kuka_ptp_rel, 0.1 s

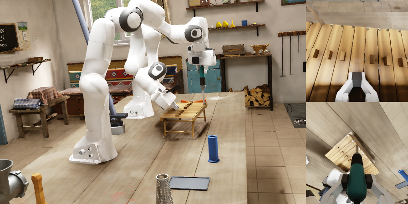R joints 34 18 15 99 -5 63 6, 493 113 307, 0 0 -100, 71 -70 0, 31. L joints 8 8 48 150 -100 43 -35, 354 18 131, 73 -1 -69, -1 -100 1, 0. Camera 720 -1784 579, -26 94 -22, 97 24 -9

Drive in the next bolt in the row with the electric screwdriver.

R: GRIP(0.1)
L: GRIP(0.5)
